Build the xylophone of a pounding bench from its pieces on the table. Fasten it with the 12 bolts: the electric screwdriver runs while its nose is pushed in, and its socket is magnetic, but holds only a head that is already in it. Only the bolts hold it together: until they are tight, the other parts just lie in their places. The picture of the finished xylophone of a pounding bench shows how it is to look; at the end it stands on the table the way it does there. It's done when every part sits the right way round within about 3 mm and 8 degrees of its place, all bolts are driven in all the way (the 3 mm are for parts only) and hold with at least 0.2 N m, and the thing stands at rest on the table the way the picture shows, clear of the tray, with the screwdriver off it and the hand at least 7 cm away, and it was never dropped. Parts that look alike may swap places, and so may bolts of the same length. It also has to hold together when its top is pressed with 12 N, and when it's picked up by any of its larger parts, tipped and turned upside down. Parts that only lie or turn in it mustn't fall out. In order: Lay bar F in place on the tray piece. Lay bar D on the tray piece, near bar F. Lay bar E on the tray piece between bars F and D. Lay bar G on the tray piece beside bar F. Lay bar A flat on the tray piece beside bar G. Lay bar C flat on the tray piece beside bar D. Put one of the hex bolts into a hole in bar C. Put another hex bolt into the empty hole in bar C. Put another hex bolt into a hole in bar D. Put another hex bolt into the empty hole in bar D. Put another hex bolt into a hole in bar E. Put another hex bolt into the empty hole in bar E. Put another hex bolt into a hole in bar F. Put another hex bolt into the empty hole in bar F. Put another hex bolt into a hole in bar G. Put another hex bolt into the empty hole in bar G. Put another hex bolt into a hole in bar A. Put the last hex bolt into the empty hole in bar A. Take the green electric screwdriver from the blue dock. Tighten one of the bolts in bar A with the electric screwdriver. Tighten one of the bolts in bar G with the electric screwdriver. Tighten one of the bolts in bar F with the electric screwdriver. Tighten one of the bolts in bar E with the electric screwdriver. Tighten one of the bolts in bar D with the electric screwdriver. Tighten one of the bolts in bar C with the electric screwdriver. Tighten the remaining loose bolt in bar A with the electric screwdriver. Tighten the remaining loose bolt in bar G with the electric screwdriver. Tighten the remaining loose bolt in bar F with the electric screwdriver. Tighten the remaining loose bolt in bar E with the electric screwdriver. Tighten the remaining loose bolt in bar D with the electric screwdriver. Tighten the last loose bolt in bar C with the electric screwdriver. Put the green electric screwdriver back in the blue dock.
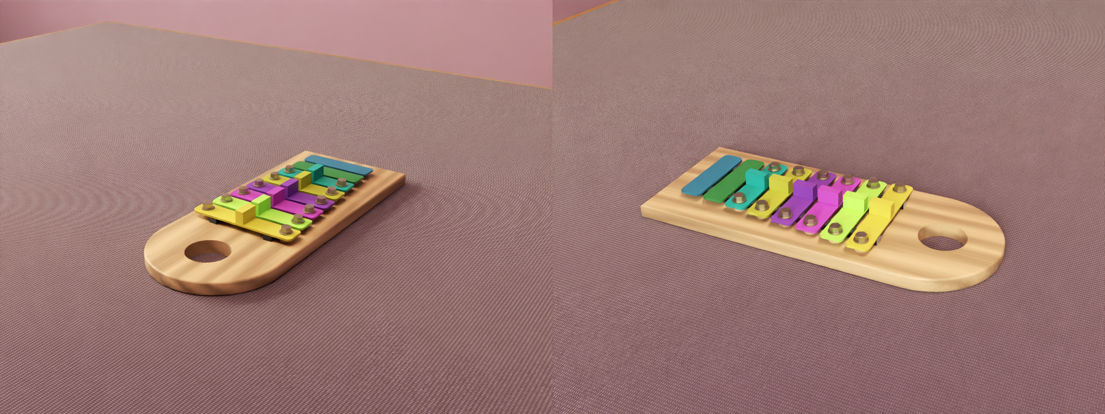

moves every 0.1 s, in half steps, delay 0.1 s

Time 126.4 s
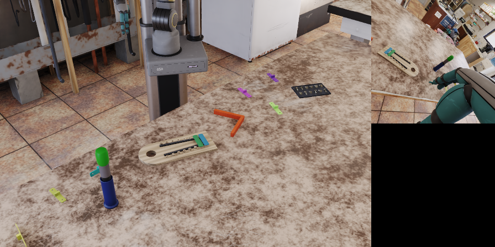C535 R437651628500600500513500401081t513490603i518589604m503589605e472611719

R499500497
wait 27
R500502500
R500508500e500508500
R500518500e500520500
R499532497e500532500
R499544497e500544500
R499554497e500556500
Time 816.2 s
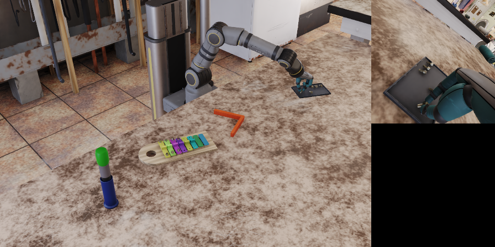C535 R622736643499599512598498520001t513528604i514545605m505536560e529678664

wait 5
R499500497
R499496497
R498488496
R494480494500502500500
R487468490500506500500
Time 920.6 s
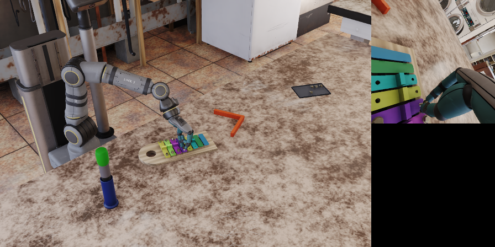C535 R492732542490598480580496441000t514530605i513548606m505536561e397672574

hold
hold
hold
hold
hold
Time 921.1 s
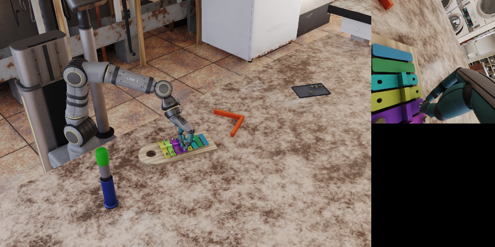C535 R492732542488597478580496441000t514530605i513548606m505536561e398672574

hold
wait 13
R498500499499500495500
R497502501494500490500
R495504501494500487500
R496504502494500487500
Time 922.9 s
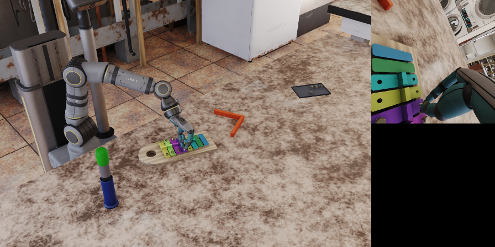C535 R492732542491597476580493441000t514530605i513548606m505536561e396672575

R497504501
R498504499499500495500
hold
Rt500502499
Rt500501500i500499500
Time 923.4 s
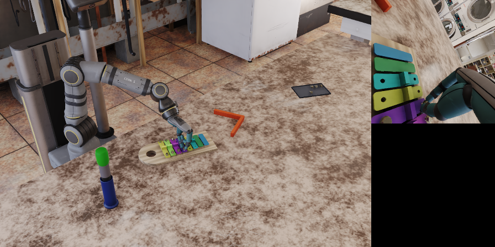C535 R491733543496597474580487441000t514530605i513548606m505536561e395671576

Rt500499500i500501500
Ri500501500
Rt500498500i500502500
Rt500497500i499503500
Ri499503500
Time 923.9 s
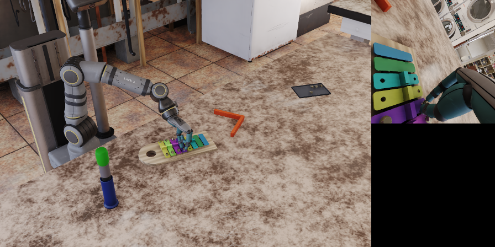C535 R491733542496597474580487441002t514528605i513549606m505536560e395671576

Rt500499500i500502500m500500501
Rt499500500
Rm500500501
Rm500500501
hold
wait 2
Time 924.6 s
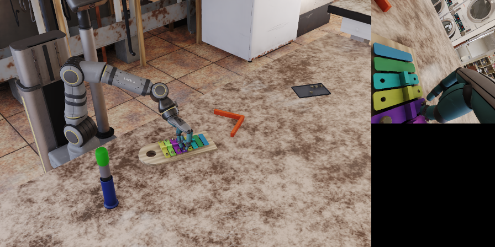C535 R491733542496597474580487441005t513526605i513552606m505537562e395671576

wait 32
R500498500
R500492500
R499484497
R500476493503500499500
R497470486508502498500
R494466475515506495500
R489468463522510490500
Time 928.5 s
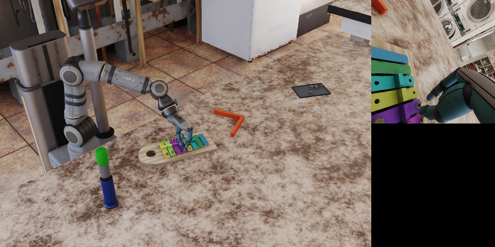C535 R491730542497597476580488441005t513526605i513552606m505537562e394671576

R486474450531512488500
R485480440534514486500
R483484434538516483500
R483486434536516482500
R485488440533516480500
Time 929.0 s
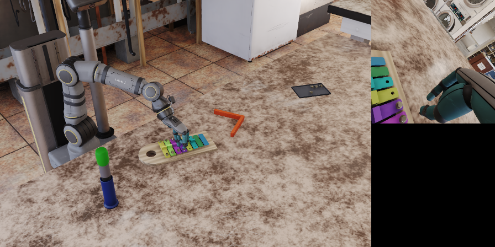C535 R489725532505600498573495431005t513526605i513552606m505537562e392671575

R486490450526514483500
R490492462520510486500
R492494474514506492500
hold
hold
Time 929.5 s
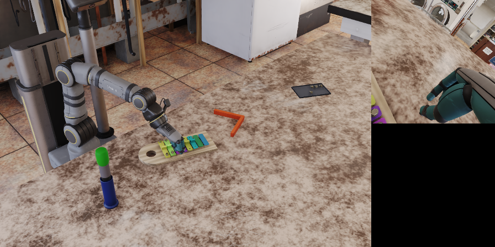C535 R487723524515598514567500426005t513526605i513552606m505537562e392671574

R499498497
hold
hold
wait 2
B500504500
B500509500
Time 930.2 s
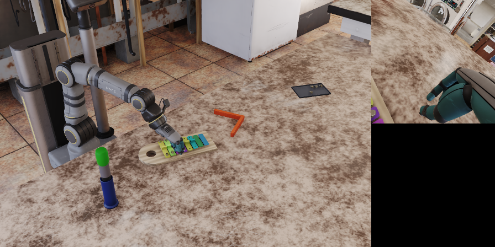C535 R487723524515598514567501425005t513526605i513552606m505537562e393671574

B500516500
B500522500
B499528500
B499534500
B499539500
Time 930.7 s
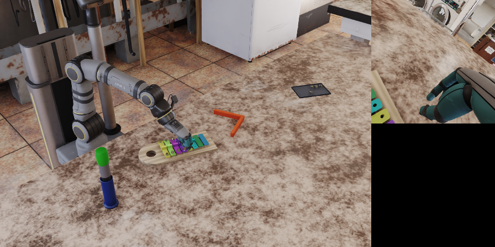C535 R496723533515598514567501425005t513526605i513552606m505537562e402671582

B500545500
B500550500
B499554500
B499558500
B499562500
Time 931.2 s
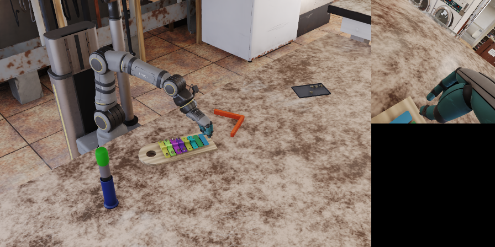C535 R517723551515598514567500425005t513526605i513552606m505537562e422671601

B499566500
B499568500
B499570499
B499572499
B499574500
